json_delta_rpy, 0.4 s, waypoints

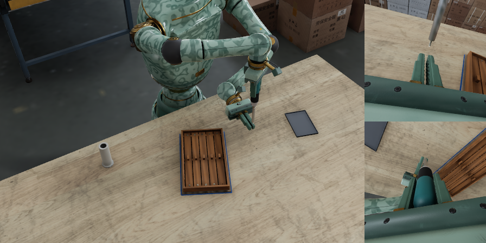R 572 -120 284, 0 1 -100, 27 -96 0, 31. L 558 -114 85, 93 -33 -18, -34 -94 1, 5. Base. Camera 1344 -1165 1374, -54 47 -69, 69 72 -5

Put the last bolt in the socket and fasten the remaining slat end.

{"right": {"position": {"x": 23.9, "y": -100.5, "z": -25.7}, "grip": 0.00}, "left": {"position": {"x": -32.5, "y": 97.1, "z": 26.3}, "rotation": {"roll": -8.6, "pitch": 21.3, "yaw": 3.7}, "grip": 0.07}, "base": {"forward": 0.0, "left": -0.1, "turn_left": 0.0}}
